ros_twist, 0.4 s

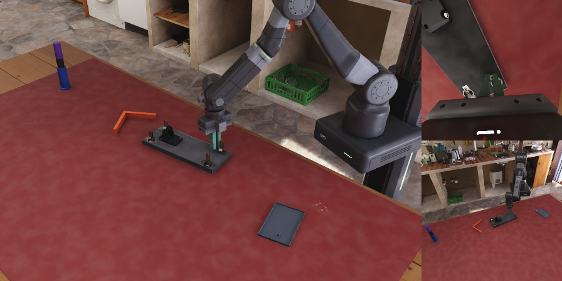R 542 -212 39, 0 4 -100, -99 -12 0, 6. Base. Camera 1177 883 971, -40 -71 -59, -87 49 0

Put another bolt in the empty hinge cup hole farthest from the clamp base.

twist: {linear: {x: -0.001, y: 0.005, z: -0.004}, angular: {x: 0.00, y: 0.00, z: 0.00}}
gripper: {position: 0.000}
cmd_vel: {linear: {x: 0.000, y: 0.000}, angular: {z: 0.000}}
